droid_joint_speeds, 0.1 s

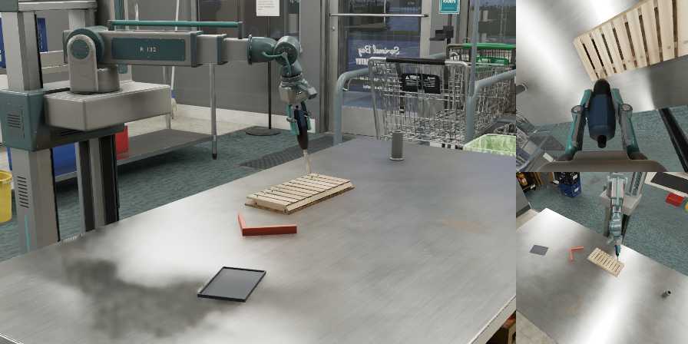R joints -27 89 53 53 11 -80 -131, 567 308 186, 5 23 -97, -39 -89 -23, 30. Torso joints 690. Base. Camera 1687 -1411 578, -58 78 -25, 81 59 -1

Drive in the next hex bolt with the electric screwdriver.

[-0.18, 0.02, 0.045, 0.045, -0.38, -0.31, 0.20, 0.79, 0.000, 0.000, 0.000, 0.00]
